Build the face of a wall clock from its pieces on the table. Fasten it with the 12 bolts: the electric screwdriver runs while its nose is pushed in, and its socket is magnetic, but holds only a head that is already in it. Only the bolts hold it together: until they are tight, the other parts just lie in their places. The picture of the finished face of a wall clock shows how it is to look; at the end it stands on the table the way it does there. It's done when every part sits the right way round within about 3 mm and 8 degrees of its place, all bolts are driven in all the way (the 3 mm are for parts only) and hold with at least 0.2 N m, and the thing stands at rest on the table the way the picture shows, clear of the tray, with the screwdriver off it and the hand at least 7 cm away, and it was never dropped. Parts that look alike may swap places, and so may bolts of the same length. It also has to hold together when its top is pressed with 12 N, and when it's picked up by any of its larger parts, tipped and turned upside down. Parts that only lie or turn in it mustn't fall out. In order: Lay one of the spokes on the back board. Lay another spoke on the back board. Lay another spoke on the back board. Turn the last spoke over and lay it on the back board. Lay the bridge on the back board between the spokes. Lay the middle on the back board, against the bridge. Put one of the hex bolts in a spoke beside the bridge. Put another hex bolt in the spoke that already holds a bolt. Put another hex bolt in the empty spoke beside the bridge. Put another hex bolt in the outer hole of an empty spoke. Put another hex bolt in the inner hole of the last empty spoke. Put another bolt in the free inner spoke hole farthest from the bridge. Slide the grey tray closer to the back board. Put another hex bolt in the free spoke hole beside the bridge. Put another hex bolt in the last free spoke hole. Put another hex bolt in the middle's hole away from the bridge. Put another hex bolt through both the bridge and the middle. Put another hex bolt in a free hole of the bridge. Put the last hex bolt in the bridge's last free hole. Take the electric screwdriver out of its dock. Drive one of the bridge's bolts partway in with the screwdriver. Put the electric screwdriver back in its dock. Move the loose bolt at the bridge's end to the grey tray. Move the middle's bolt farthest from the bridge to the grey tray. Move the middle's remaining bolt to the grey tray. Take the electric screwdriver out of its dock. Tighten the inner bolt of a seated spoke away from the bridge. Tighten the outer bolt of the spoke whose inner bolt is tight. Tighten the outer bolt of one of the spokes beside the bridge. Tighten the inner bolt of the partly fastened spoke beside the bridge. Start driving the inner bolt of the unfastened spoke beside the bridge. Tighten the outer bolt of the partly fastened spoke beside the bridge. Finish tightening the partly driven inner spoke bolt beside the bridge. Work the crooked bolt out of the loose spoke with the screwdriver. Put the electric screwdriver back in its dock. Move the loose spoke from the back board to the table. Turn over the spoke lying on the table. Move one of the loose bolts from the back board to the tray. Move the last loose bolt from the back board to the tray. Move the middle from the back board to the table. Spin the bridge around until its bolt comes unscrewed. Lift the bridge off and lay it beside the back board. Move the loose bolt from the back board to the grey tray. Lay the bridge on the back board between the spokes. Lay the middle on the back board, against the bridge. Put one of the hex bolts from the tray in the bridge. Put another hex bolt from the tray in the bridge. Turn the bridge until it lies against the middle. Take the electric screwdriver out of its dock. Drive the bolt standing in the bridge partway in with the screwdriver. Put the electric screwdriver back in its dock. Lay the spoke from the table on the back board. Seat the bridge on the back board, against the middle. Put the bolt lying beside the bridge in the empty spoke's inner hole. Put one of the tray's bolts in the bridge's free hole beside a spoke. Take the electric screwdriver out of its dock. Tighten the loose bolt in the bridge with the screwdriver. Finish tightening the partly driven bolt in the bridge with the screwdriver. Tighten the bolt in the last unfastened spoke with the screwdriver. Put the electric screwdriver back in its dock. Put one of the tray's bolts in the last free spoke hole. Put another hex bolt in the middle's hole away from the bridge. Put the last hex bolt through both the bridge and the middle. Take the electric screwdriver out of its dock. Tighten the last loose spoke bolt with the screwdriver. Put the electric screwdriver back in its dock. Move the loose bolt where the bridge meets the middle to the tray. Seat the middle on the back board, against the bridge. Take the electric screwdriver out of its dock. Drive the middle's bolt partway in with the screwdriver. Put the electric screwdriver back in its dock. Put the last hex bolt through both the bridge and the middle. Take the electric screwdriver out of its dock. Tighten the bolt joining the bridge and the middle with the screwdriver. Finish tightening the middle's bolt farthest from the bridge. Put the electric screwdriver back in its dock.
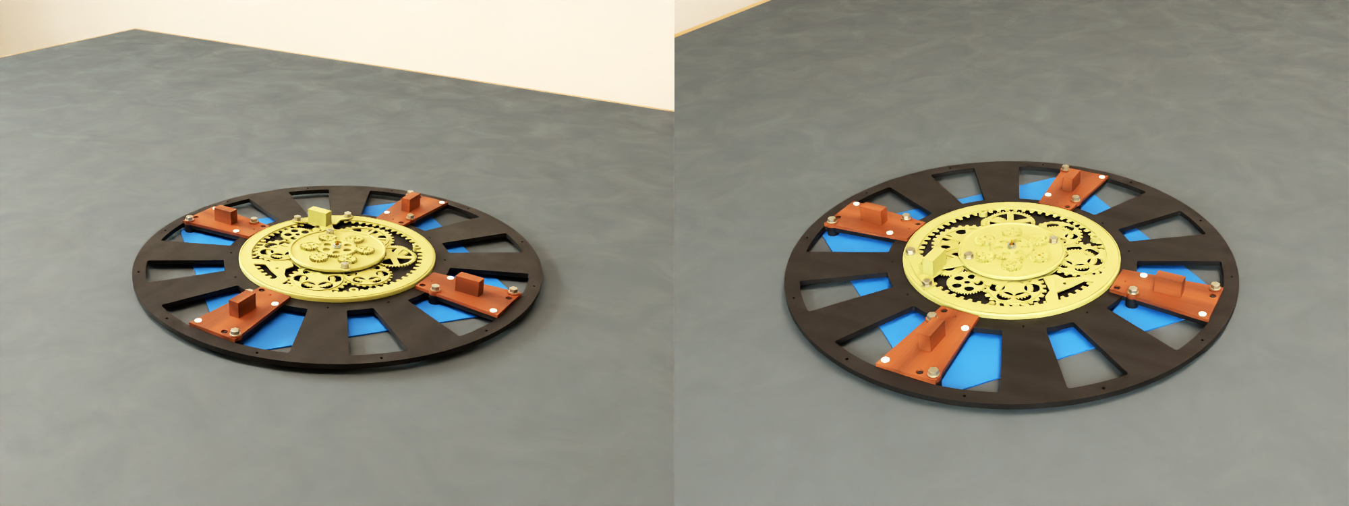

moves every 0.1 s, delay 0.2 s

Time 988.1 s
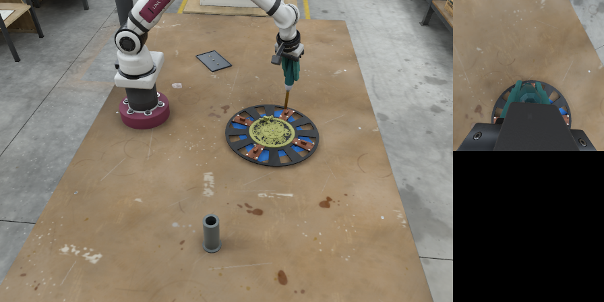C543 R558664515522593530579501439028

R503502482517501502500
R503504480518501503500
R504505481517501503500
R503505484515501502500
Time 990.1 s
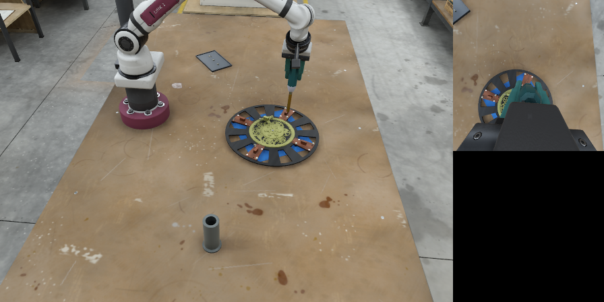C543 R557658506509593535597500476028

hold
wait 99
R500500498
R500501496
R499502494
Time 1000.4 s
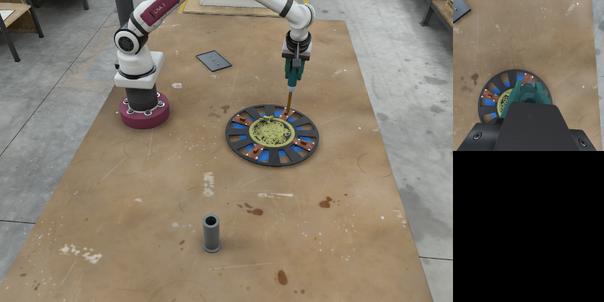C543 R557658506509593535597500476028

R499503494
R499503495
R499502496
R499502497
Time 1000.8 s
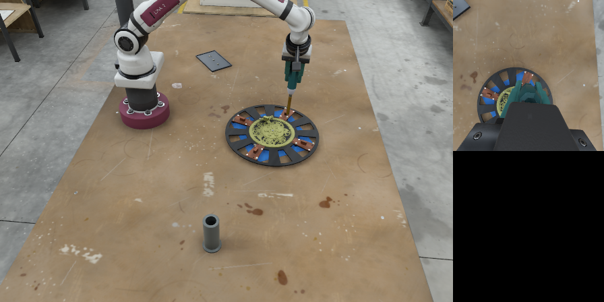C543 R557659504509593535597500476028

hold
hold
hold
hold
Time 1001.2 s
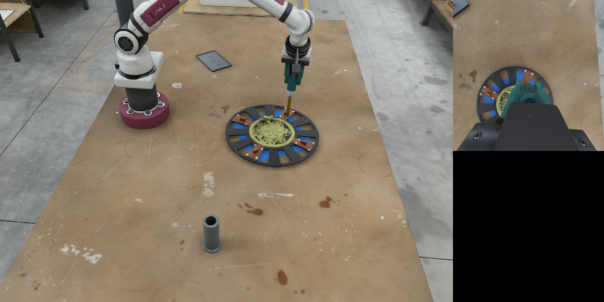C543 R557660503509593535597500476028

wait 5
R500500500
R500502500
R500502500
R500502500
R500501501
R500502501
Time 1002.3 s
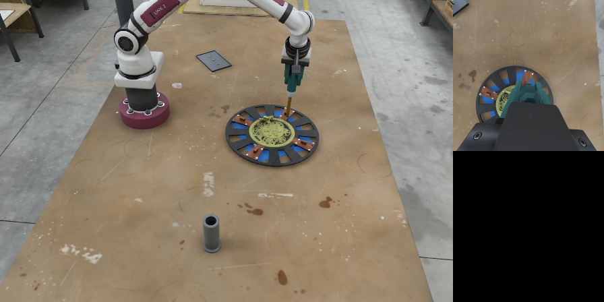C543 R557661503509593535597500476028

R500503501
hold
R500503500
R500503500
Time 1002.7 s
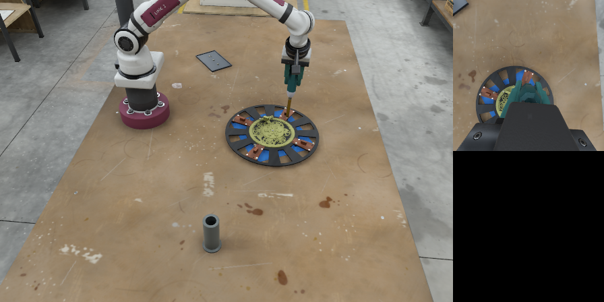C543 R557661503509593534597500476028

R500504500
hold
R500504500
hold
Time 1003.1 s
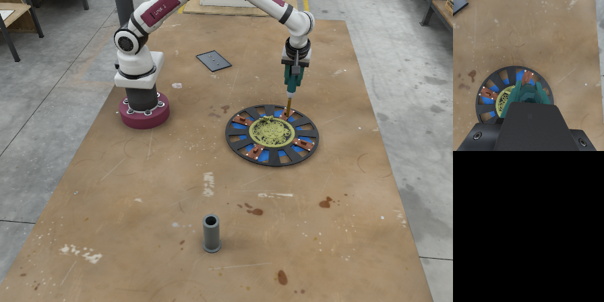C543 R557662503509593535597500476028

R500504500
hold
hold
R500503500
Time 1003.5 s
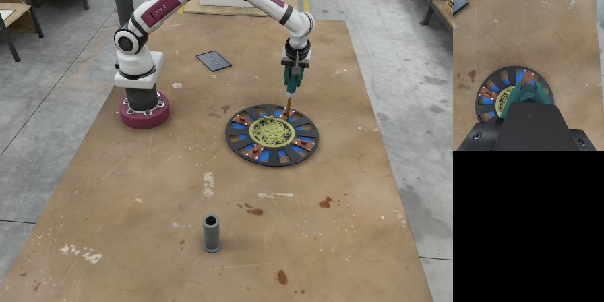C543 R557662503509593535597500476028

hold
hold
R500503500
hold
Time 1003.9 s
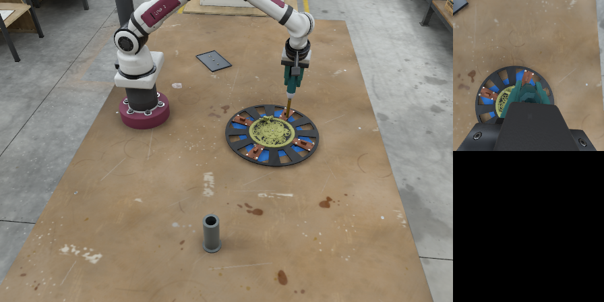C543 R557662503509593535597500476028

hold
hold
hold
hold
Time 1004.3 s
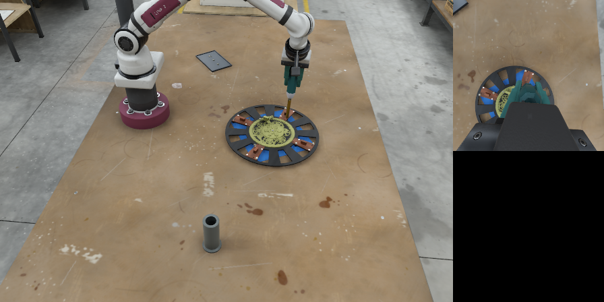C543 R557662503509593535597500476028

hold
hold
R500503500
R500504500
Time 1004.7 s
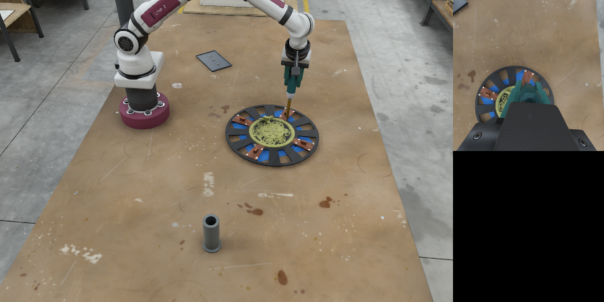C543 R557662503509593535597500476028

hold
hold
hold
hold
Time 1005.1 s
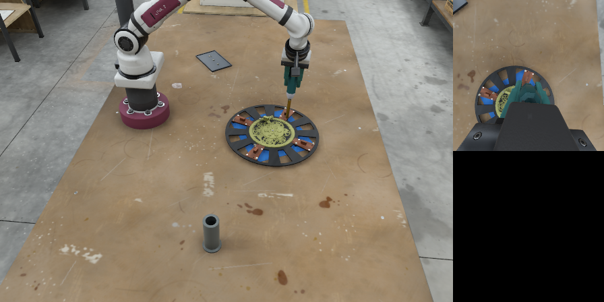C543 R557663503509593535597500476028

R500504500
hold
hold
hold
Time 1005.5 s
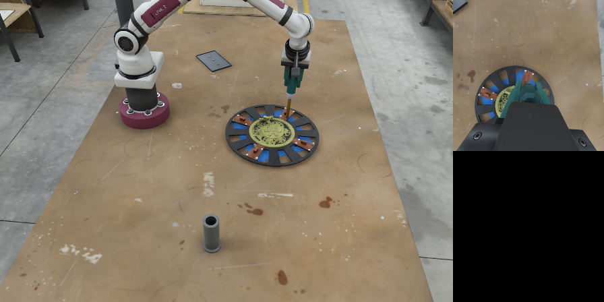C543 R557663503509593535597500476028

hold
hold
hold
R500504500
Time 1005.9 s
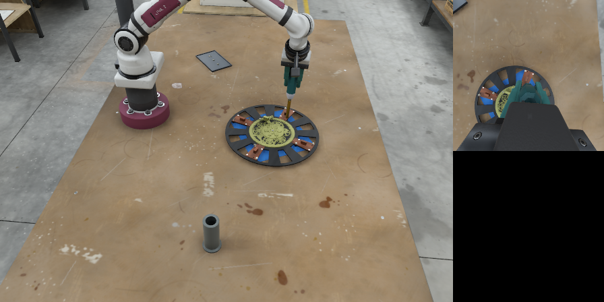C543 R557663503509593535597500476028

hold
hold
hold
hold
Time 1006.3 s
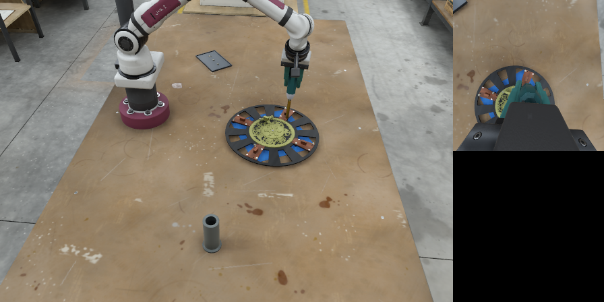C543 R557663503509593535597500476028

hold
R500504500
hold
hold
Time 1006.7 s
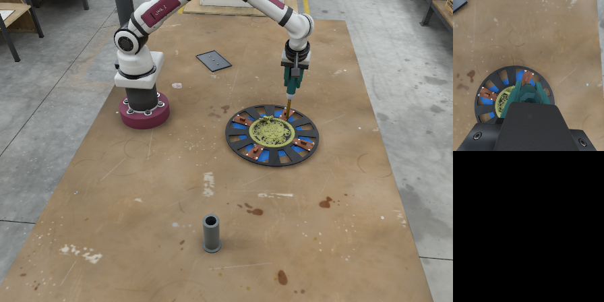C543 R557663503509593535597500476028

hold
hold
hold
hold
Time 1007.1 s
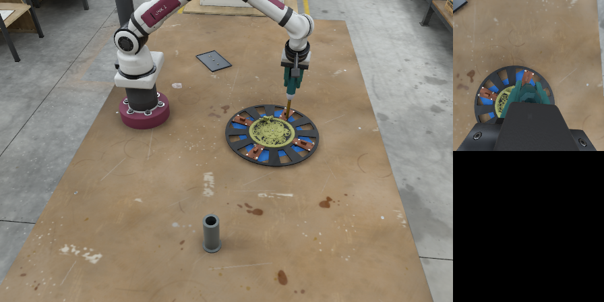C543 R557663503509593535597500476028

hold
hold
hold
hold
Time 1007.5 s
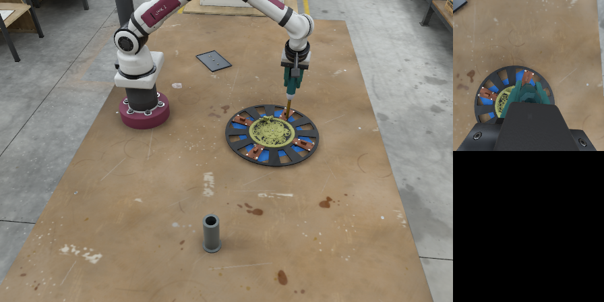C543 R557663503509593535597500476028

hold
hold
hold
hold
hold
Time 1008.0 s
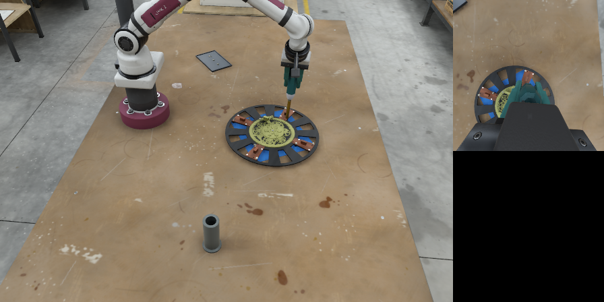C543 R557663503509593535597500476028

hold
hold
hold
hold
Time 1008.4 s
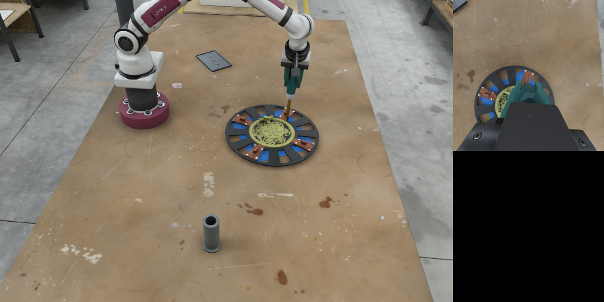C543 R557663503509593535597500476028

hold
R500503501
R497501503497500497500
R493500507494500493500
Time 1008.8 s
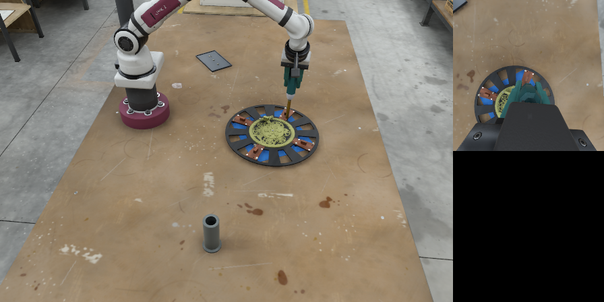C543 R557663503509593535597500476028

R491501511490500491500
R490503514487500490500
R489505515485500489500
R488506514485499488500
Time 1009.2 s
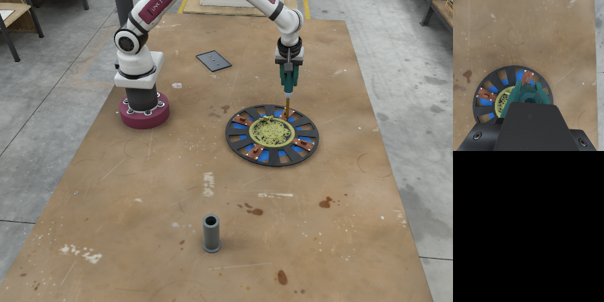C543 R554663506517595527597490476028

R490506512487499490500
R493505510490499492500
R495503508493499494500
R497498505
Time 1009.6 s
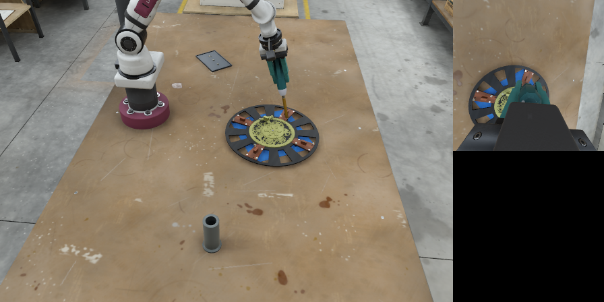C543 R549665513533594507593469480028

R500493500502500501500
R502487497506500504500
R497487495507499506500
R489489494506498506500
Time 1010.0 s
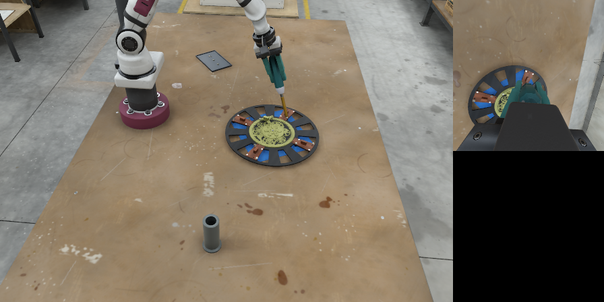C543 R547665514536593503592465482028

R477491490508497508500
R465489486511496511500
R459490483513495512500
R458494482514494513500
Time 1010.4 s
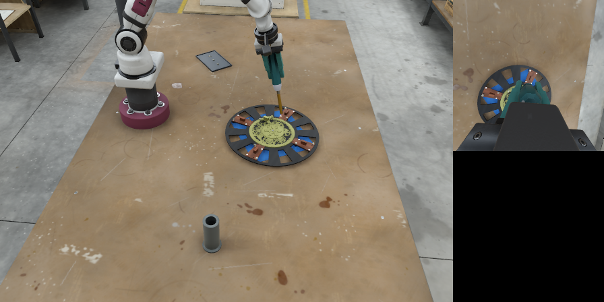C543 R543660511527595513595475481028

R465498485512495511500
R475500490508497508500
R487501495504498505500
R495500498
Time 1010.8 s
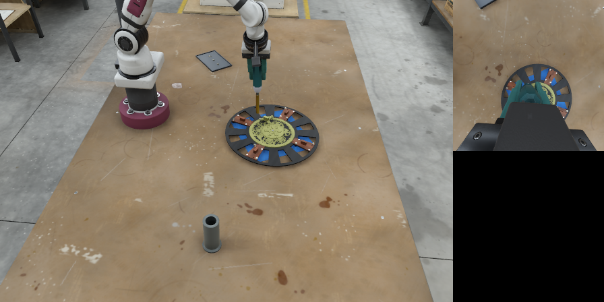C543 R527657504510594533599494486028

hold
hold
hold
hold
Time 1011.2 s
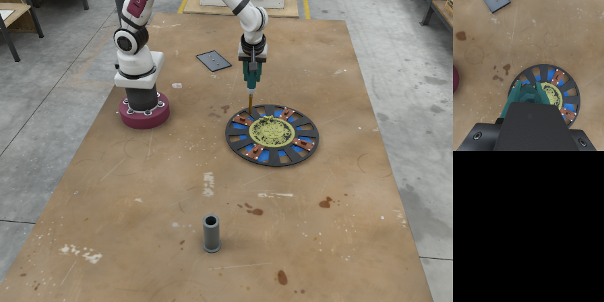C543 R524658503505593537599499487028

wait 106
R499499502498499499500
R498499505495498499500
R497500511490495499500
R495501516486493499500
R495503518485492499500
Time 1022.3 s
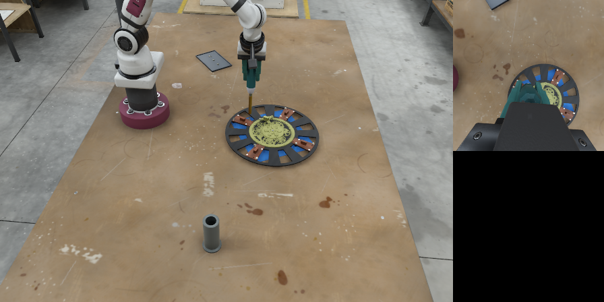C543 R523658504506595532599497489028

R495505518486491499500
R497505514489493499500
R499504509492495499500
R500502504
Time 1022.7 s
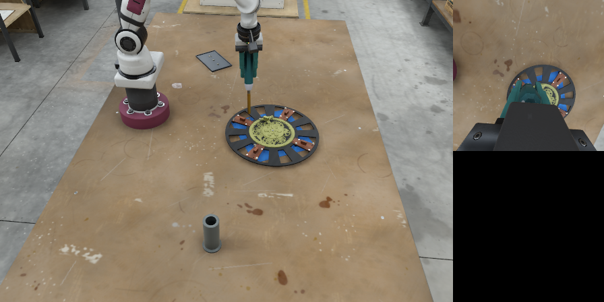C543 R521660512505599511600494502028

R499500502
hold
R500499500
hold
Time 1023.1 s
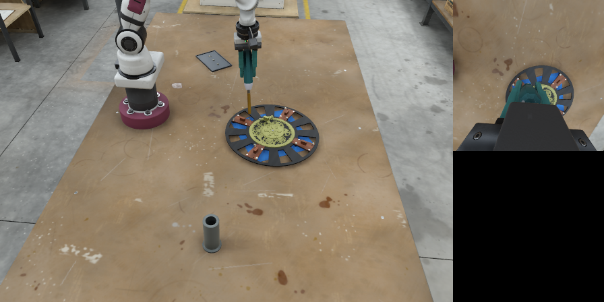C543 R521661514506600506600494506028

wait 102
R500500498
R499502496
R499502495499500501500
R499502495
R500502495
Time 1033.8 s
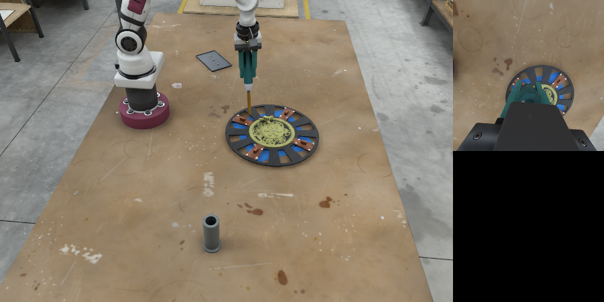C543 R521661513506600507600494506028

R500502496
hold
hold
hold
